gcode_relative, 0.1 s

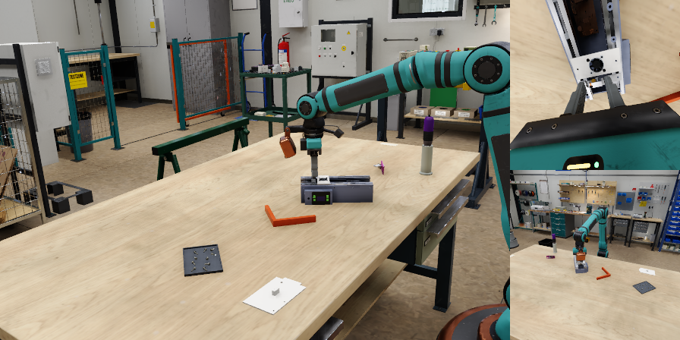R 736 -153 853, -1 -1 -100, -37 93 0, 35. Base. Camera 182 1325 1361, 45 -84 -30, -89 -45 -5

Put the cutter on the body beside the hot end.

G91 G1 X-0.3 Y0.5 Z3.8
